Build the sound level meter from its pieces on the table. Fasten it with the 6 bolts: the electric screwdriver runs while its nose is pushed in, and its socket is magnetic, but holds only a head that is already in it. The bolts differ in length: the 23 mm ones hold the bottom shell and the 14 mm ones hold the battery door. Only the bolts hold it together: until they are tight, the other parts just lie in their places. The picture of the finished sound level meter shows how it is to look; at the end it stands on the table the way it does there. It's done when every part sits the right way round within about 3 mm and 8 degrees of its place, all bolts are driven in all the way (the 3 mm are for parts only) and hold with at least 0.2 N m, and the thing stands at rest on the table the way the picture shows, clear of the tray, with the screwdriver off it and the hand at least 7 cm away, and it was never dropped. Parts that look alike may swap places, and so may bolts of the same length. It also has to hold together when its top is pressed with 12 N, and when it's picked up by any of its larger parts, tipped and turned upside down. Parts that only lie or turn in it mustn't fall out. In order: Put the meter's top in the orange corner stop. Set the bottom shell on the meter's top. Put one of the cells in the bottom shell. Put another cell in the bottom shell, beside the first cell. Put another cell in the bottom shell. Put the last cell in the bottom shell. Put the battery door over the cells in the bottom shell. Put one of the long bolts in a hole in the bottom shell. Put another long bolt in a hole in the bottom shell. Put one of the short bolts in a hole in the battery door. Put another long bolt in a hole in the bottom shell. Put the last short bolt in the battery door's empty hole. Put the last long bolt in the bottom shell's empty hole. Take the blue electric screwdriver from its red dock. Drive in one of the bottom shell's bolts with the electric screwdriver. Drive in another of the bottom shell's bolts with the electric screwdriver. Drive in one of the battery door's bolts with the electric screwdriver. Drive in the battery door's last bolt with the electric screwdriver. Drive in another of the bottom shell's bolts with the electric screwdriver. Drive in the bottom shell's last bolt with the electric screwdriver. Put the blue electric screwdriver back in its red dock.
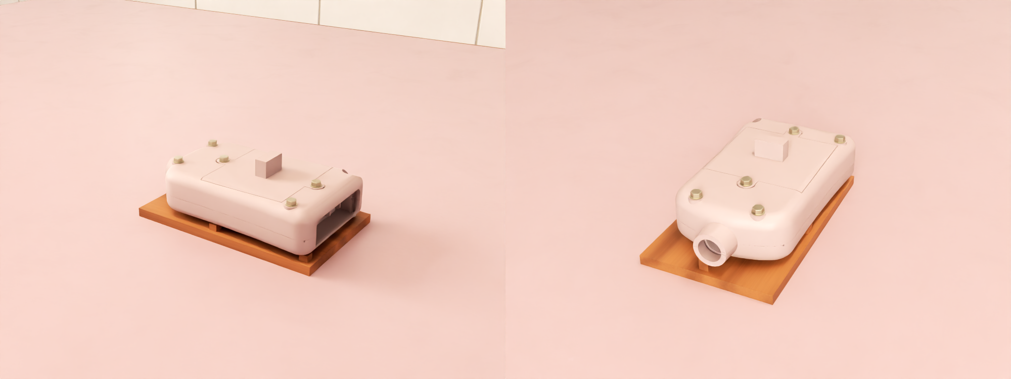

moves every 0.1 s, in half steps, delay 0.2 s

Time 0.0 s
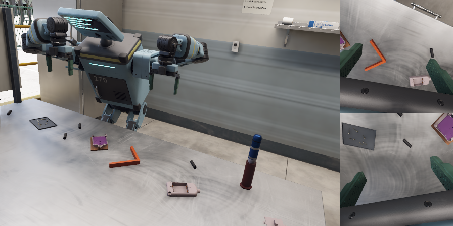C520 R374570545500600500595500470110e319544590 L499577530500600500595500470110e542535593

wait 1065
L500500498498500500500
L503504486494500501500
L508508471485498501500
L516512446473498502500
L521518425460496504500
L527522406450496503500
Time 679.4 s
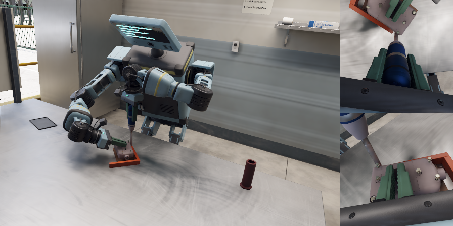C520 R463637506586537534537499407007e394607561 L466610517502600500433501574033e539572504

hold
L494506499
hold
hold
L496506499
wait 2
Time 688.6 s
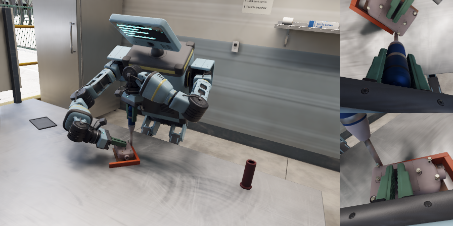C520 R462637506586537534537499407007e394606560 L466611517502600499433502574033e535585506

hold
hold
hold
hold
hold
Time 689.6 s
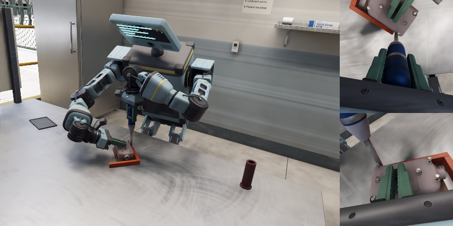C520 R462637506586537534537499407007e394606560 L466611517502600499433502574033e535585506

hold
hold
hold
hold
hold
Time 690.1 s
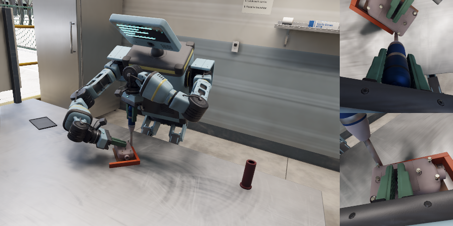C520 R462637506586537534537499407007e394606560 L466611517502600499433502574033e535585506

hold
hold
hold
hold
hold
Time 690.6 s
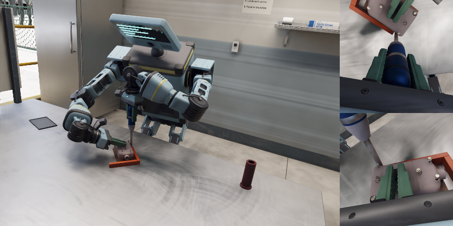C520 R462637506586537534537499407007e394606560 L466611517501600499433502574033e535585506

hold
hold
hold
hold
hold
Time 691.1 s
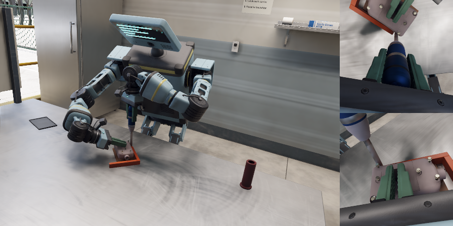C520 R462637506586537534537499407007e394606560 L466611517502600499433502574033e535585506

hold
hold
hold
hold
hold
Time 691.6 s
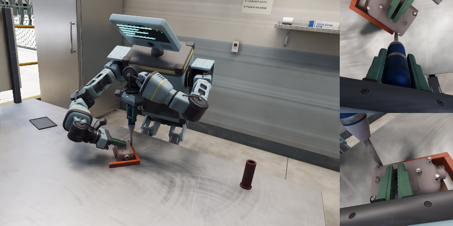C520 R462637506586537534537499407007e394606560 L466611517502600499433502574033e535585506

hold
hold
hold
hold
hold
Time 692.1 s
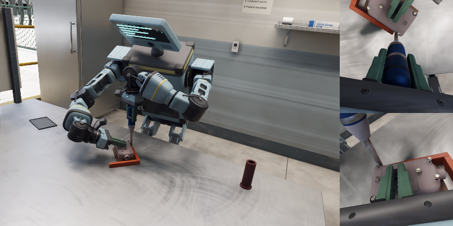C520 R462637506586537534537499407007e394606560 L466611517501600499433502574033e535585506

hold
hold
hold
hold
hold
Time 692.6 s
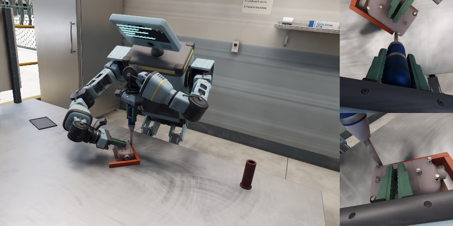C520 R462637506586537534537499407007e394606560 L466611517501600499433502574033e535585506

hold
hold
hold
hold
hold
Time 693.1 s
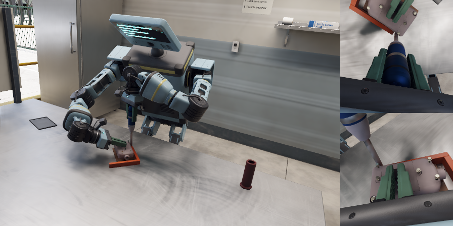C520 R462637506586537534537499407007e394606560 L466611517501600499433502574033e535585506

hold
hold
hold
hold
hold
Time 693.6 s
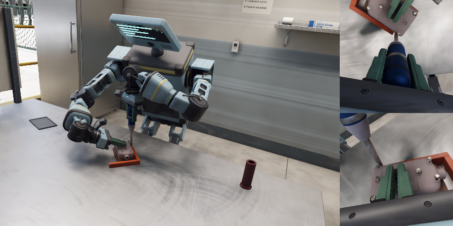C520 R462637506586537534537499407007e394606560 L466611517502600499433502574033e535585506

hold
hold
hold
hold
hold
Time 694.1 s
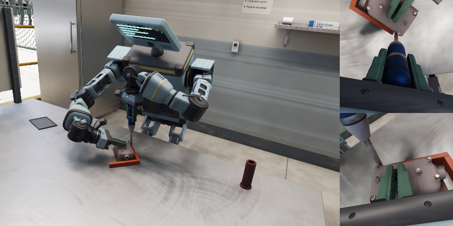C520 R462637506586537534537499407007e394606560 L466611517501600499433502574033e535585506

hold
hold
hold
hold
hold
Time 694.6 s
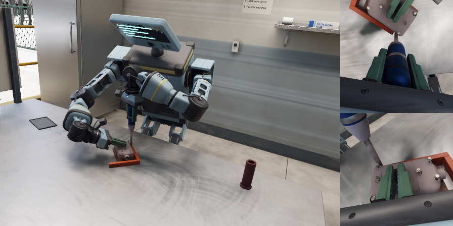C520 R462637506586537534537499407007e394606560 L466611517501600499433502574033e535585506

hold
hold
hold
hold
hold
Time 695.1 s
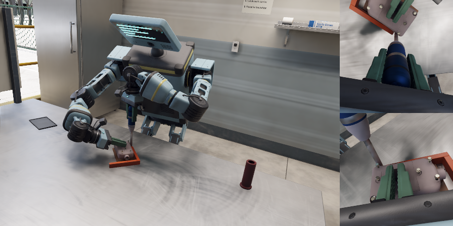C520 R462637506586537534537499407007e394606560 L466611517501600499433502574033e535585506

hold
hold
hold
hold
hold
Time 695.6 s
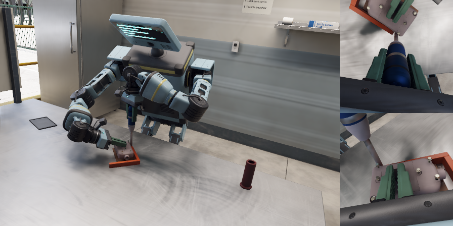C520 R462637506586537534537499407007e394606560 L466611517501600499433502574033e535585506

hold
hold
hold
hold
hold
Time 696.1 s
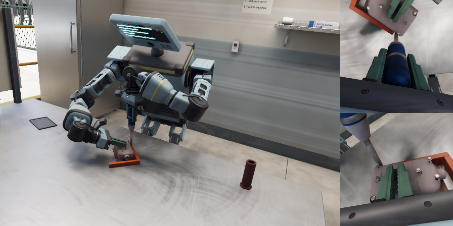C520 R462637506586537534537499407007e394606560 L466611517501600499433502574033e535585506

hold
hold
hold
hold
hold
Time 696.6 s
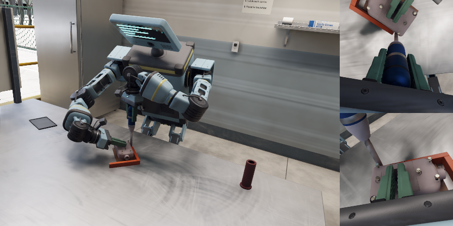C520 R462637506586537534537499407007e394606560 L466611517501600499433502574033e535585506

hold
hold
hold
hold
hold
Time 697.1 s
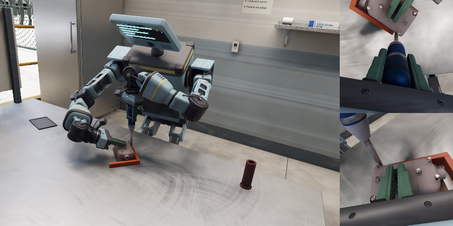C520 R462637506586537534537499407007e394606560 L466611517501600499433502574033e535585506

hold
hold
hold
hold
hold
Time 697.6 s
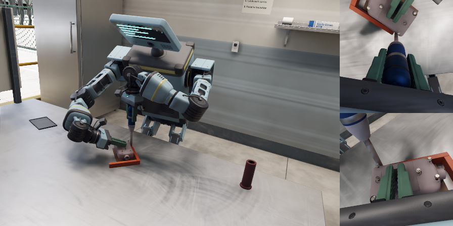C520 R462637506586537534537499407007e394606560 L466611517501600499433502574033e535585506

hold
hold
hold
hold
hold
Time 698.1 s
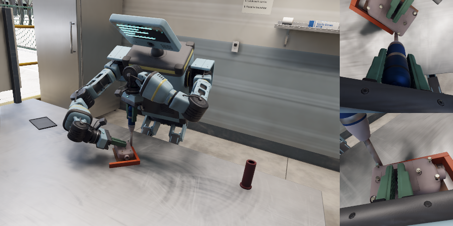C520 R462637506586537534537499407007e394606560 L466611517501600499433502574033e535585506

hold
hold
hold
hold
hold
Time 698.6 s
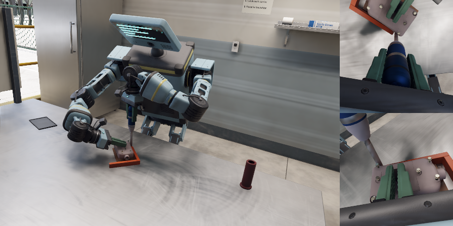C520 R462637506586537534537499407007e394606560 L466611517501600499433502574033e535585506

hold
hold
hold
hold
hold
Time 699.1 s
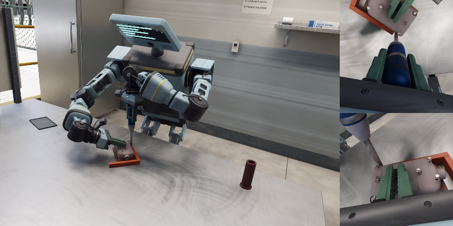C520 R462637506586537534537499407007e394606560 L466611517501600499433502574033e535585506

hold
hold
hold
hold
hold
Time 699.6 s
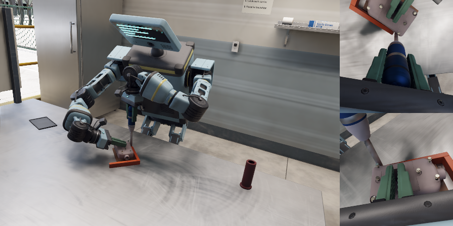C520 R462637506586537534537499407007e394606560 L466611517501600499433502574033e535585506

hold
hold
hold
hold
hold
